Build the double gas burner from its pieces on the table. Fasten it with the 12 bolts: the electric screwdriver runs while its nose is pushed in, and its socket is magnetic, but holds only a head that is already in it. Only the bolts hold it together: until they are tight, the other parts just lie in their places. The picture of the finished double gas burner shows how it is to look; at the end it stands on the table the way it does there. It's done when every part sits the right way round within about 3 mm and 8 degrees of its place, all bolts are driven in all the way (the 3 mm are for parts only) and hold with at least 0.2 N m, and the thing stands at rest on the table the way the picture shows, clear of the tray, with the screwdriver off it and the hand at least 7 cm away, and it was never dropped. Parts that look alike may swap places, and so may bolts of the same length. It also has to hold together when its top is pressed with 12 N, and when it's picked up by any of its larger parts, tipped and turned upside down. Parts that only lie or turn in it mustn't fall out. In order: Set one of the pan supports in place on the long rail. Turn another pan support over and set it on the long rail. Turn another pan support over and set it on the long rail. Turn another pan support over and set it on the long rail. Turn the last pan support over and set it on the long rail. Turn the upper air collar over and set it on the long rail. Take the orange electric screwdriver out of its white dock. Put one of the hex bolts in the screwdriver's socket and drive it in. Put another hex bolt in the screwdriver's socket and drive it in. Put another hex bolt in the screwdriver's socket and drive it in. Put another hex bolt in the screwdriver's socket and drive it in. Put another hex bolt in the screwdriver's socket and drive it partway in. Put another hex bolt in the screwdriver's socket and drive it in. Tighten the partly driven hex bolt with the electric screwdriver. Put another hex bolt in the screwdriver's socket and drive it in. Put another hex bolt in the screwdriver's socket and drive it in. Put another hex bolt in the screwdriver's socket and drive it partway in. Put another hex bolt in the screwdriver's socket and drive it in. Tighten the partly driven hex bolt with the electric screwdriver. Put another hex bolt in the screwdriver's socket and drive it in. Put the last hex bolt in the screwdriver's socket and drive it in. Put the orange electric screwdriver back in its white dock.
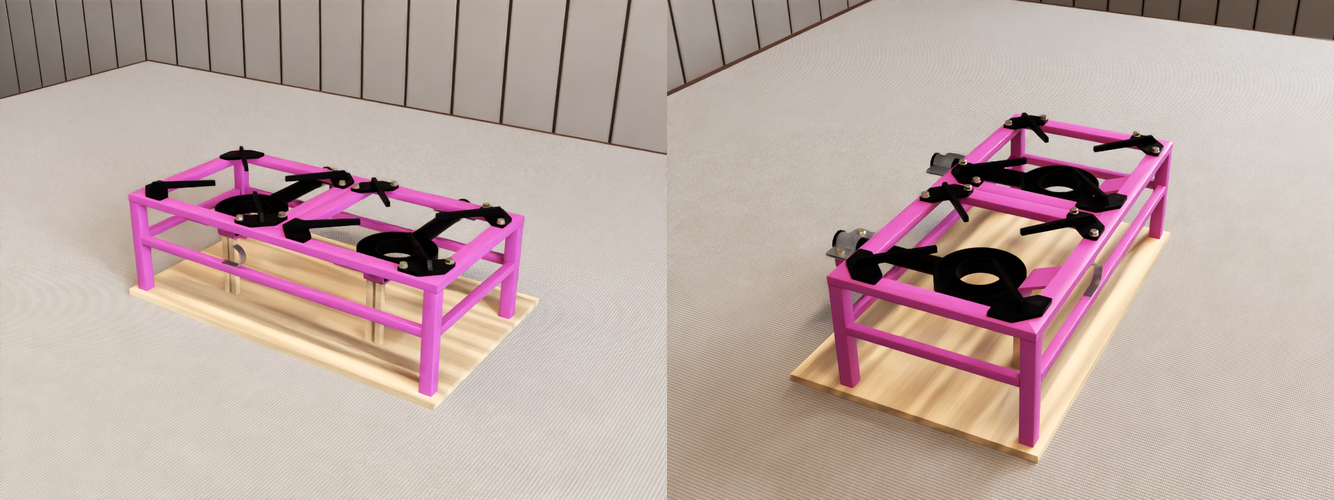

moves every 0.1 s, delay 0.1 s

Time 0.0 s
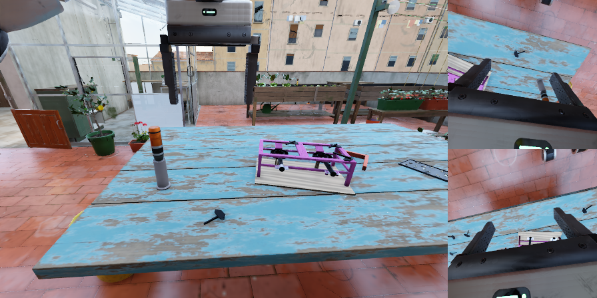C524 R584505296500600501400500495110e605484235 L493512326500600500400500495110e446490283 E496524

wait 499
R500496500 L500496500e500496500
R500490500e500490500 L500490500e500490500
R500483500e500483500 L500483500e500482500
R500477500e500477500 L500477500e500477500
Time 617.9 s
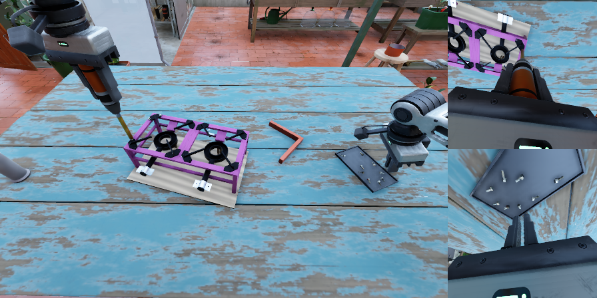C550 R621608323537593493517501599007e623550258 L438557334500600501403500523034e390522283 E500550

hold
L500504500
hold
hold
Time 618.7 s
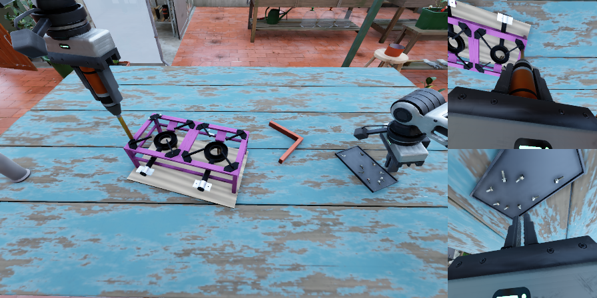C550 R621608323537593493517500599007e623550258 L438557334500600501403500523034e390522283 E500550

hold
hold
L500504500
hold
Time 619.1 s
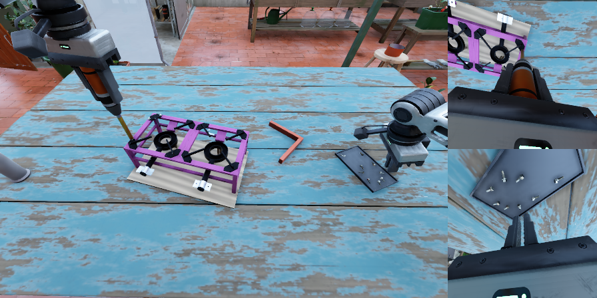C550 R621608323537593493517500599007e623550258 L438558334500600501403500523034e390522283 E500550

hold
L500504500
hold
L500505500
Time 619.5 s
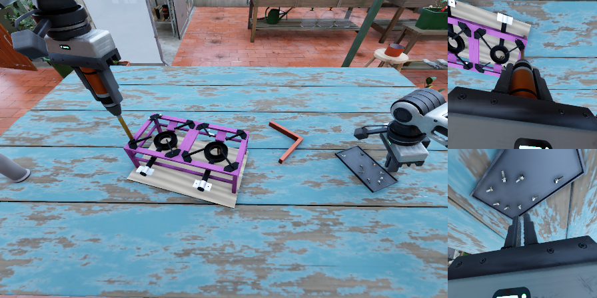C550 R621608323537593493517500599007e623550258 L438558334500600501403500523034e390522283 E500550

hold
hold
hold
hold
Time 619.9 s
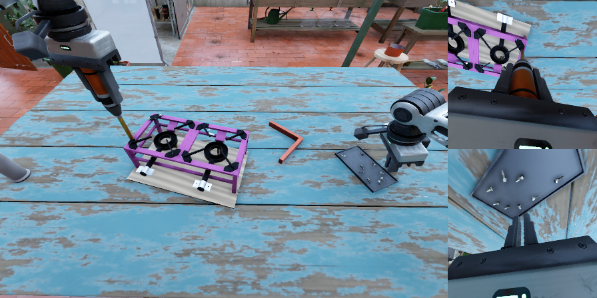C550 R621608323537593493517500599007e623550258 L438558334500600501403500523034e390522283 E500550

hold
hold
L500504499
hold
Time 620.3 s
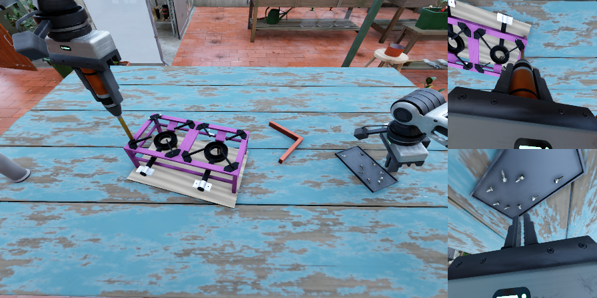C550 R621608323537593493517500599007e623550258 L438558334500600501403500523034e390522283 E500550

L500505499
L500505500
hold
hold
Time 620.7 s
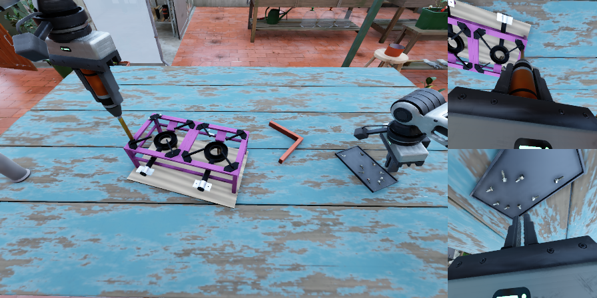C550 R621608323537593493517500599007e623550258 L438558334500600501403500523034e390523283 E500550

hold
hold
hold
hold
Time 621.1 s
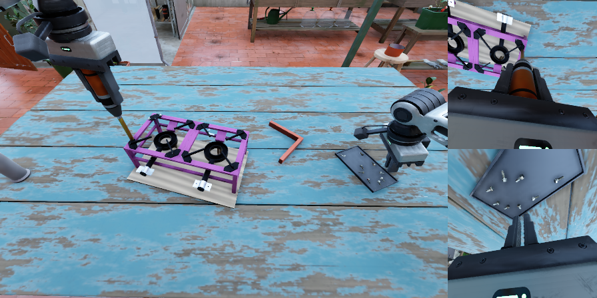C550 R621608323537593493517500599007e623550258 L438558334500600501403500523034e390523283 E500550

hold
hold
hold
hold
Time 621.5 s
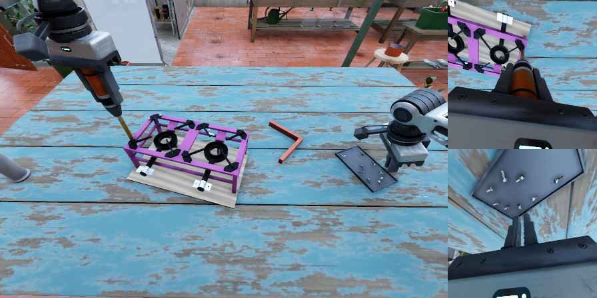C550 R621608323537593493517500599007e623550258 L438558334500600501403500523034e390523283 E500550

hold
hold
hold
hold
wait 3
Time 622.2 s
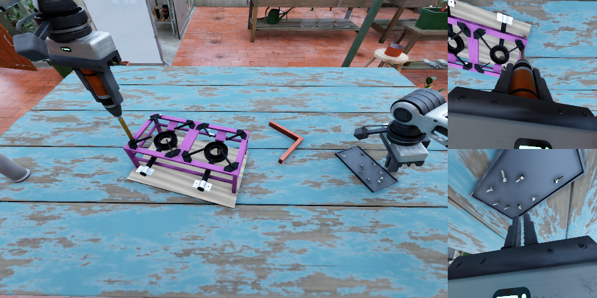C550 R621608323537593493517500599007e623550258 L438558334500600501403500523034e390523283 E500550

hold
hold
hold
hold
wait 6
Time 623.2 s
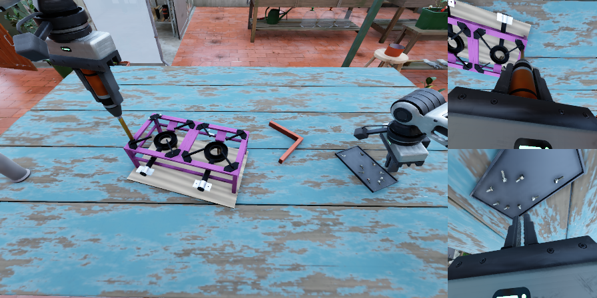C550 R621608323537593493517500599007e623550258 L438558334500600501403500523034e390523283 E500550

hold
hold
hold
hold
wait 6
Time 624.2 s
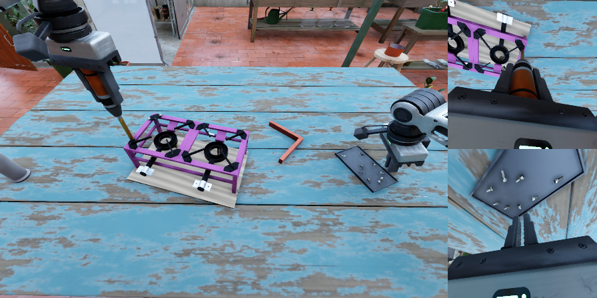C550 R621608323537593493517500599007e623550258 L438558334500600501403500523034e390523283 E500550

hold
hold
hold
hold
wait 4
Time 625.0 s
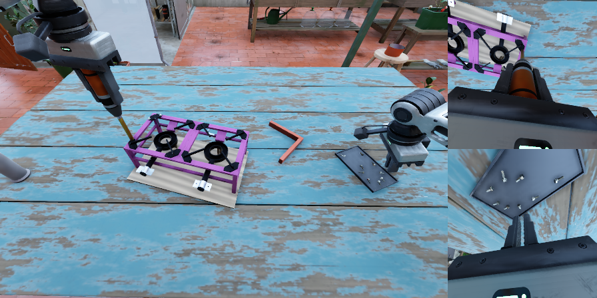C550 R621608323537593493517500599007e623550258 L438558334500600501403500523034e390523283 E500550

hold
hold
hold
hold
hold
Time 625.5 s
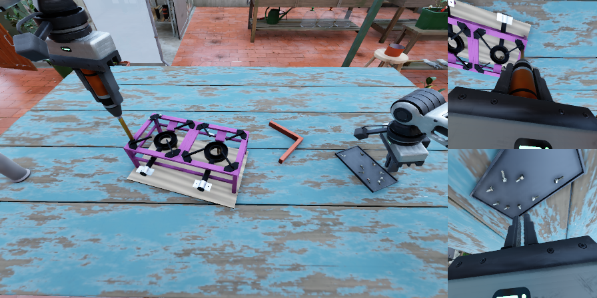C550 R621608323537593493517500599007e623550258 L438558334500600501403500523034e390523283 E500550

hold
hold
hold
hold
hold
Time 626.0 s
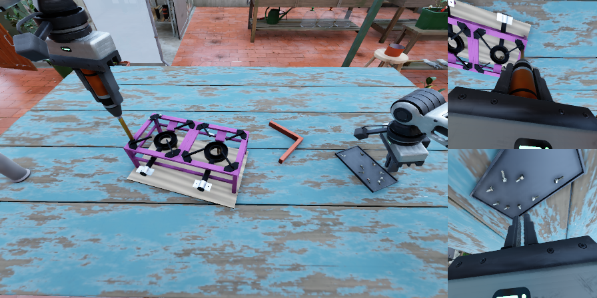C550 R621608323537593493517500599007e623550258 L438558334500600501403500523034e390523283 E500550

hold
hold
hold
hold
